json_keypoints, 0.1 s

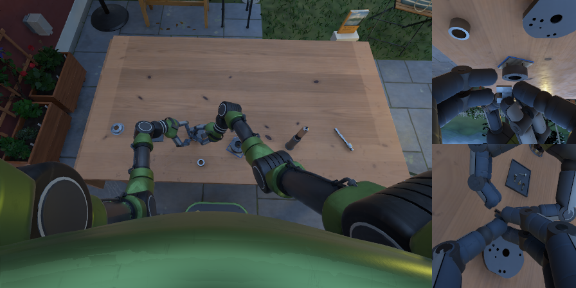R 476 117 142, 7 80 -59, 78 32 53, 0, tips 0 -5 143, 12 6 145, -12 4 144. L 471 139 128, -9 -68 -73, 98 -18 5, 16, tips 0 17 129, 12 -15 130, -12 -17 131. Base. Camera 90 3 1045, 36 1 -93, 3 -100 0
{"right": {"points": [468.3, 20.6, 212.4, 468.4, 113.9, 136.3, 484.1, 120.4, 146.9], "thumb": [0.0, -5.3, 142.7], "index": [11.5, 6.0, 145.2], "middle": [-11.5, 3.6, 144.2]}, "left": {"points": [481.6, 220.0, 215.4, 488.7, 135.4, 128.7, 453.6, 141.9, 126.8], "thumb": [0.0, 17.2, 129.1], "index": [11.5, -14.7, 129.7], "middle": [-11.5, -16.8, 130.7]}, "base": [0.0, 0.0, 0.000]}

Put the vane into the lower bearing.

{"right": {"points": [467.4, 20.1, 212.6, 467.5, 113.4, 136.5, 483.2, 119.9, 147.1], "thumb": [0.0, -0.7, 140.8], "index": [11.5, 0.2, 142.8], "middle": [-11.5, 1.6, 143.1]}, "left": {"points": [482.3, 225.4, 212.7, 492.3, 140.4, 126.1, 451.6, 147.9, 123.9], "thumb": [0.0, 20.2, 129.2], "index": [11.5, -18.7, 130.2], "middle": [-11.5, -18.1, 130.5]}, "base": [0.0, -0.1, 0.000]}
